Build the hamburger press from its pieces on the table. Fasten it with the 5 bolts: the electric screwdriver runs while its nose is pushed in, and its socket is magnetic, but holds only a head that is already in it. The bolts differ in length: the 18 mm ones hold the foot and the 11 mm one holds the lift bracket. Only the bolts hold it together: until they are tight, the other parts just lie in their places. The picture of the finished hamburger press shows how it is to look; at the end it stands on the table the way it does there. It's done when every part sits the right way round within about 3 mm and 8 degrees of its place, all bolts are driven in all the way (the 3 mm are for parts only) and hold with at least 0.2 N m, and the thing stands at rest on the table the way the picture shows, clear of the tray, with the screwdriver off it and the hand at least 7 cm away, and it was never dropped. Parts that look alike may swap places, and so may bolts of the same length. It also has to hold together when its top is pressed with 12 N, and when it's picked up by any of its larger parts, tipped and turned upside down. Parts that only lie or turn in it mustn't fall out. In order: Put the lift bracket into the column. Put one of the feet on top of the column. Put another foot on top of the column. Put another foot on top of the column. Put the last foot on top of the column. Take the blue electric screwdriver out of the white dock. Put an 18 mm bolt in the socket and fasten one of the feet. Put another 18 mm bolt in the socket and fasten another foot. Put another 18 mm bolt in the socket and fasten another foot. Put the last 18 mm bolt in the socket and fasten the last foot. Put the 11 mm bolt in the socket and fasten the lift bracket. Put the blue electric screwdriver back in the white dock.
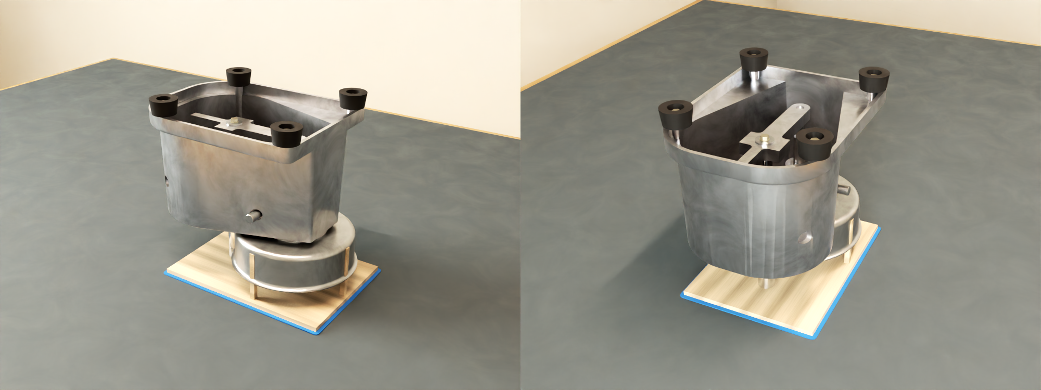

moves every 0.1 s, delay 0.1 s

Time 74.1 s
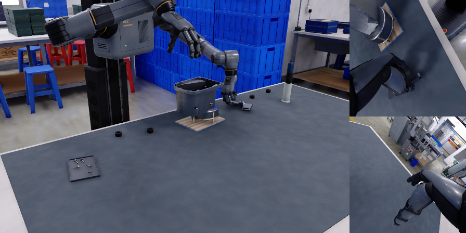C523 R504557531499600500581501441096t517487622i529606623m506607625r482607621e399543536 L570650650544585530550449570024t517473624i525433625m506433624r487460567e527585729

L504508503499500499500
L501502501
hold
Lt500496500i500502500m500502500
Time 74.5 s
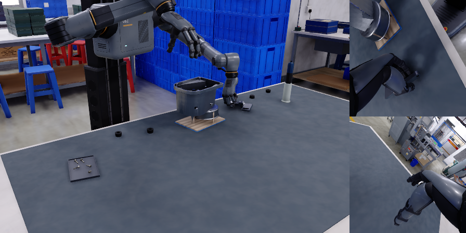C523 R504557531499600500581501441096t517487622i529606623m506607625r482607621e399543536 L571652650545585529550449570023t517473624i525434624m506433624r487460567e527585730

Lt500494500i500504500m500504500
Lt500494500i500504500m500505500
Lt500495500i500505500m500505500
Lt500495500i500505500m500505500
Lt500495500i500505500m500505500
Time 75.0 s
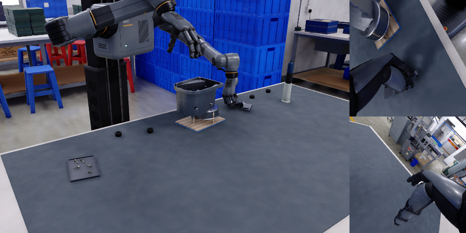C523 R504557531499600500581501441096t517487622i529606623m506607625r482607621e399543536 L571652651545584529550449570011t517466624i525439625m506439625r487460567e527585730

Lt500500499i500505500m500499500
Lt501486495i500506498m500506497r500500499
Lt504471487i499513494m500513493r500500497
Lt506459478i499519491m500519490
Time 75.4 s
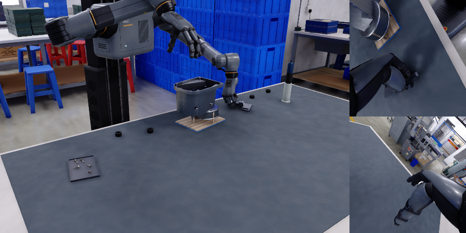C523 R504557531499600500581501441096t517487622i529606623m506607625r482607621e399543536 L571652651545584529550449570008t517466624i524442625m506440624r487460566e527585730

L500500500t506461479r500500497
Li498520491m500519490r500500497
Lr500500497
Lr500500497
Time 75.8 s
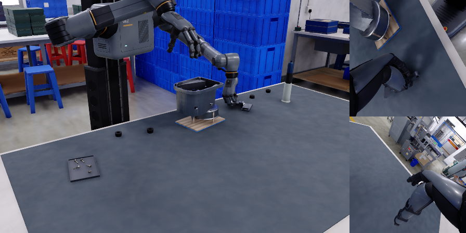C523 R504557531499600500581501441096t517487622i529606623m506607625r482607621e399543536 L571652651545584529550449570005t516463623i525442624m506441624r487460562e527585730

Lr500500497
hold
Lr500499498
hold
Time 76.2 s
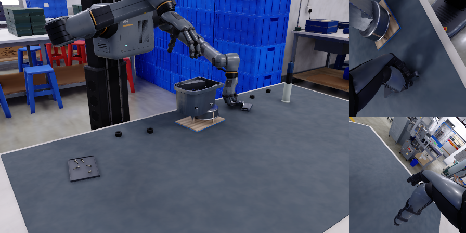C523 R504557531499600500581501441096t517487622i529606623m506607625r482607621e399543536 L571652651545584529550449570005t516463623i525442624m506441624r487459558e527585730

Lr500499499
Lr500499499
Lr500499499
Lr500499499
Lt507463480
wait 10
Lt508463480
hold
hold
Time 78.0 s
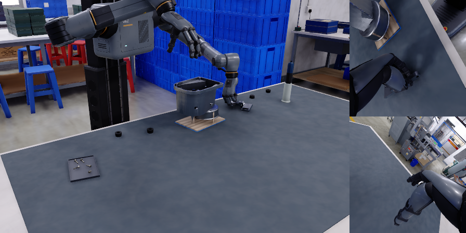C523 R504557531499600500581501441096t517487622i529606623m506607625r482607621e399543536 L571652651545585529550449570005t517463623i525442624m506441624r486457556e527585730

Li498520490
hold
hold
hold
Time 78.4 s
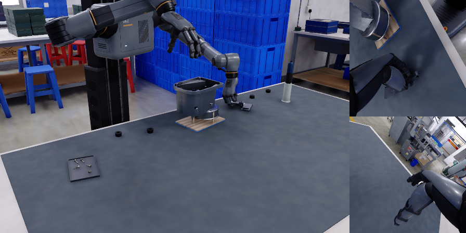C523 R504557531499600500581501441096t517487622i529606623m506607625r482607621e399543536 L571652651545584529550449570005t517463623i525442624m506441624r486457556e527585730

Rr501492501
Rr503463497
Rr505438472
Rr504447451
Rr502473455
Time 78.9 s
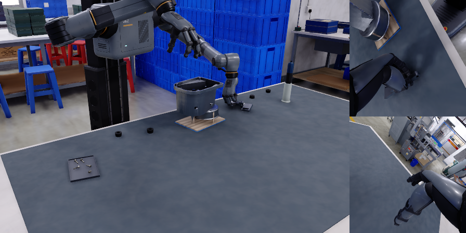C523 R504557531499600500581501441096t517487622i529606623m506607625r487554606e399543536 L571652651545584529550449570005t517463623i525442624m506441624r486457556e527585730

Rr500494476
hold
Rr500500495
Rr500501496
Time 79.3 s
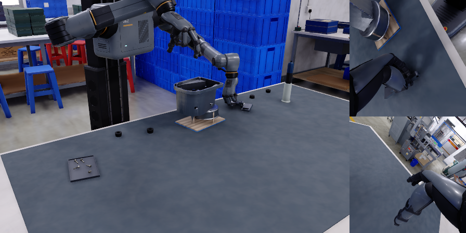C523 R504557531499600500581501441096t517487622i529606623m506607625r487540571e399543536 L571652651545584529550449570005t517463623i525442624m506441624r486457556e527585730

hold
hold
Lt507463480
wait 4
L500497500
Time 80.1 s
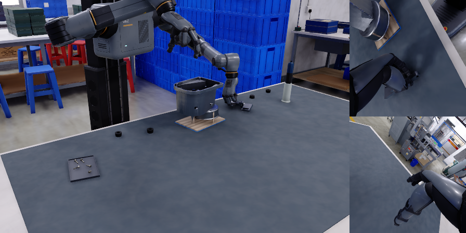C523 R504557531499600500581501441096t517487622i529606623m506607625r487541567e399543536 L571652651545584529550449570005t517463623i525442624m506441624r486457556e527585730

L500488500
L500481500501502499500
L499479499502505496500
L499480498502508493500
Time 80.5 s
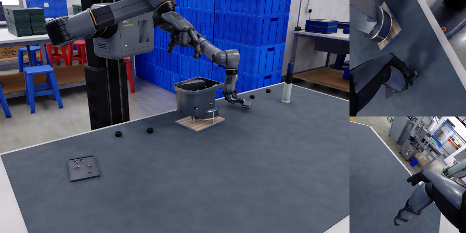C523 R504557531499600500581501441096t517487622i529606623m506607625r487541567e399543536 L572645650548583528551447568005t517463623i525442624m506441624r486457556e528583731

L498483498503510490500
L498485498504512488500
L499486498504513488500
L499487498504513488500
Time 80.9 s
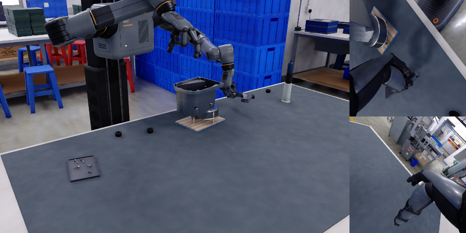C523 R504557531499600500581501441096t517487622i529606623m506607625r487541567e399543536 L572639650564574523552437557005t517463623i525442624m506441624r486457556e529580732

L498488497504513488500
L498488497504513488500
L499488497504513488500
L500488496504514488500
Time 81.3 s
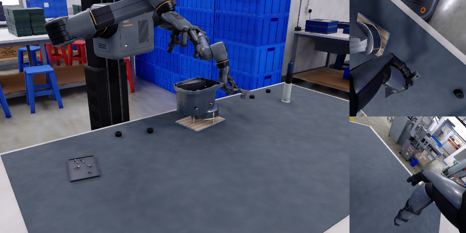C523 R504557531499600500581501441096t517487622i529606623m506607625r487541567e399543536 L572633649581557511549423541005t517463623i525442624m506441624r486457556e529576735

L500488496504514488500
L499488496504513488500
L500488496504513488500
R502501503t500504501i500497501m500496500 L500488496504513488500
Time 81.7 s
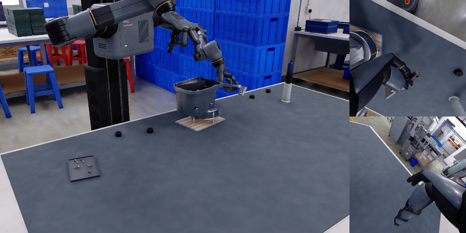C523 R504557531499600500581501441096t517487622i529606623m506607625r487541567e399543536 L573627647591541496541412526005t517463623i525442624m506441624r486457556e530573737

R508503512t500509502i499491501m500491500 L500489496504513488500
R514505523502502499500t500511501i499489501m500488500 L501489495504513487500
R520507534504505498500t500512501i499488500m500488500 L502489495504513488500
R525507542505506497500t500512500i499489500m500488500 L502488496504513488500
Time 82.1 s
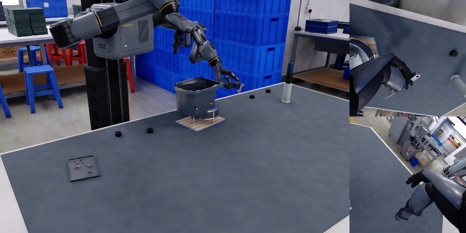C523 R510560540500600503578502438079t517499624i528594625m506595625r487541567e406546535 L575622644595524479527405513005t517463623i525442624m506441624r486457556e530570738

R526507545506507496500t500502500i500499500m500499500r500500499 L501488495503514488500
R525506546506508495500t500514500i500494500m500493499r500500498 L501489495504514488500
R525505547506509496500t501529497i499486499m500486498r500500497 L502488494504513488500
R525505547505509496500t503543491i498477498m500478496r500500497 L502488494504513488500
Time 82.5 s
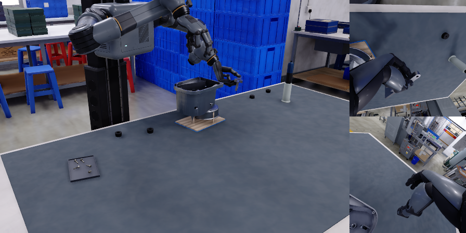C523 R522562561507599512570503429052t517516624i527584625m506584624r487541565e423550537 L576616641592509461511401503005t517463623i525442624m506441624r486457556e529566741

R526506547504508495500t500494500i500499500m500499501r500499500e539504511 L502489494504513488500
R525506547504508494500t499478502i501509501m500509502r500500502 L502489494503513488500
R525506547503508493500 L502489494503514488500
R525507548501507492500 L502488495504514488500
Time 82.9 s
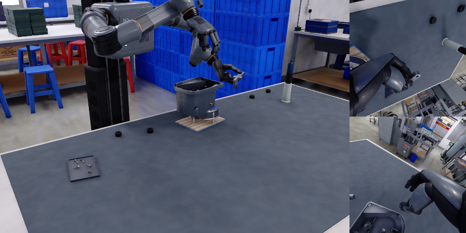C523 R534565582517597516561502421055t517512624i527583625m506584625r487540566e441553543 L577610637582495443492400497005t517463623i525442624m506441624r486457556e529562743

R525509548500507491500r500500501 L503488495504513488500
R526511547499508489500e536503524 L503488494504513488500
R526513545498508487500 L503488493504513488500
R527515543497507486500 L503487493504513488500
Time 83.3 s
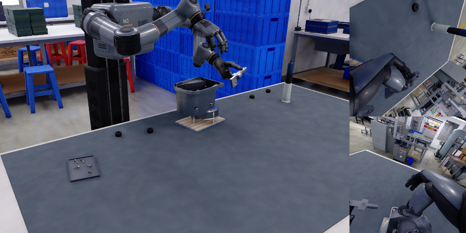C523 R546570602534593511551492414060t517508623i527584625m506585625r487540567e457555554 L579604634567486427473404494005t517463623i525442624m506441624r486457556e528558745

R528520540496507484500 L503486494504514488500
R528525534496507484500e524509531 L503487494504514488500
R527528524497505487500 L504488494504513488500
R524528514499504491500 L504487494504513488500
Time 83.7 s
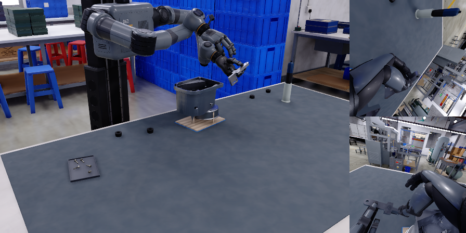C523 R559580617554584501538477411060t517508623i527584625m506585625r487540567e469559568 L580598630547480414454411496005t517463623i525442624m506441624r486457556e528553747

R517523505500502495500 L503485493503513489500
R510516500 L503484493503511490500
R504508498 L502484493502507493500
L501486494501504496500
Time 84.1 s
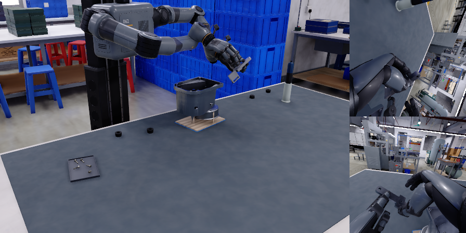C523 R564587619558582500536475410060t517508623i527584625m506585625r487540567e470562572 L581592627531478407442418500005t517463623i525442624m506441624r486457556e527550747

R500499499 L501492497
R500499500 L500497499500501500500
hold
hold
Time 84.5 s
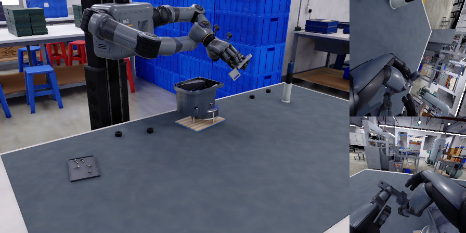C523 R564587619558582500536475410060t517508623i527584625m506585625r487540567e470562572 L581589626528478406440420501005t517463623i525442624m506441624r486457556e528548747

hold
hold
hold
hold
hold
Lm500519489
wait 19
R500500500
R503504500e501497501
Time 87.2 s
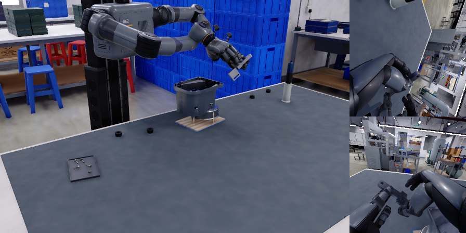C523 R564587619558582500536475410060t517508623i527584625m506585625r487540567e470562572 L581589626528478406441420501005t517463623i525442624m506441624r486457556e528548747

R507508500500500499500 Lm500519490
R508510500
R507510500 Li498521490
R505506500
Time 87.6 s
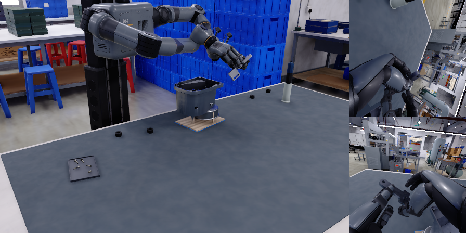C523 R567591619558581500536475410060t517508623i527584625m506585625r487540567e471562574 L581589626528478406441420501005t517463623i525442624m506441624r486457556e528548747

L500499500
hold
Rt500503500m500498500
Rt500506500i500496500m500495500
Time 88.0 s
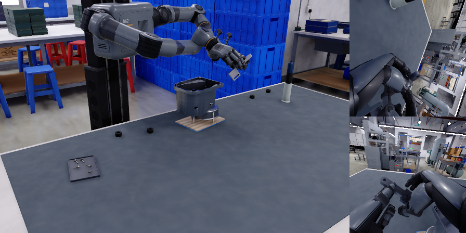C523 R568592619558581500536475410059t517509623i527584625m506585625r487540567e471562574 L581589626528478406440420501005t517463623i525442624m506441624r486457556e528548747

hold
Rt500505500i500496500m500495500
Rt500504500i500495500m500495500
Rt500504500i500495500m500495500
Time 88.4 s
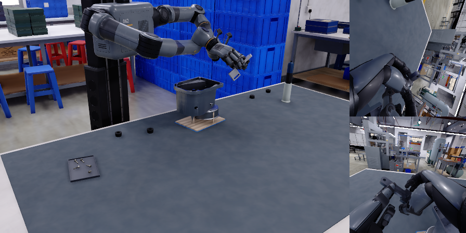C523 R568592619558581500536475410047t517515623i526579625m506578625r487540567e471562574 L581589626528478406440420501005t517463623i525442624m506441624r486457556e528548747

Rt500504500i499494500m500495500
Ri499494499m500495500
Rt500504500i499493499m500495500
Rt500504500i499494500m500495500
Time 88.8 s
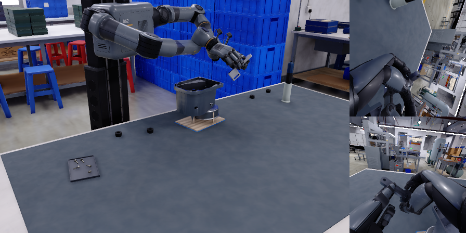C523 R568592618558581500536475410038t517519624i526572625m506573625r487540567e471562574 L581589626528478406441420501005t517463623i525442624m506441624r486457556e528548747

Rt500503500i500499500m500498500
Rt501519496i499492498m500492497r500500498
Rt503534489i499484495m500485494r500500497
Rt504541484i498480494m500481492
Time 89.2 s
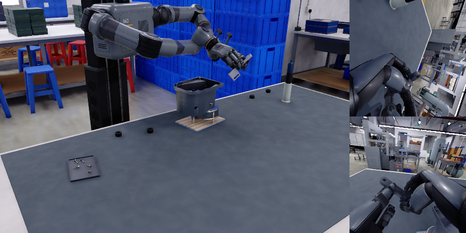C523 R568592618558581500536475410034t517521623i526571624m506571624r487541565e471562574 L581589626528478406440420501005t517463623i525442624m506441624r486457556e527548747

Rr500500497
Rt505540484i498478493m500479491r500500497
Rr500500497
Rr500500497 Lt504477490i499513495m500512494
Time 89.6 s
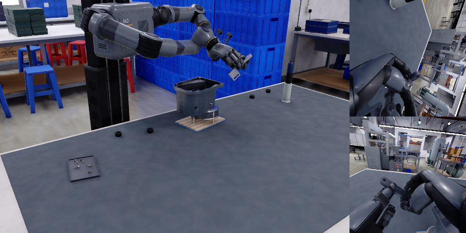C523 R568592619558581500536475410033t516522623i526571624m506571624r487541561e471562574 L581589626528478406441420501005t517463623i525442624m506441624r486457556e528548747

Rr500500497 L499500500t501496499i500502499m500502499
L499500501t500501500i500499500m500499500
Rt506540484r500501498 Lt500501500i500499500m500499500
Rr500501498 Lt500501500i500498500m500499500
